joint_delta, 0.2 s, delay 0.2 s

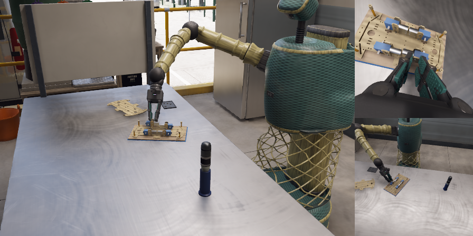R joints 117 37 51 97 -56 -34 -25, 851 -81 55, 27 51 -82, 90 -44 2, 17. Torso joints 456. Base. Camera 1288 1496 750, -31 -86 -39, -94 34 -1

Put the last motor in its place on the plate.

R496499497500498506499483 B500500500
